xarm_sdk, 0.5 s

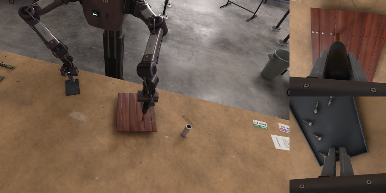R 398 -154 16, 0 1 -100, 25 -97 -1, 6. L 605 430 199, -1 0 -100, 27 -96 0, 33. Base. Camera 1228 452 1038, -64 -4 -77, -21 97 12
right.set_servo_cartesian([398.1, -154.2, 15.8, -179.5, -0.1, 14.7])
right.set_gripper_position(49)
left.set_servo_cartesian([604.9, 429.9, 198.7, -179.8, 0.4, 15.9])
left.set_gripper_position(258)
base.move(0.0, 0.0, 0.0)

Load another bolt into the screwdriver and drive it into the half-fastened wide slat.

right.set_servo_cartesian([399.0, -153.9, 16.2, -179.6, -0.1, 14.7])
right.set_gripper_position(51)
left.set_servo_cartesian([603.6, 430.0, 192.7, -180.1, 0.3, 15.8])
left.set_gripper_position(4)
base.move(0.1, 0.2, 0.0)
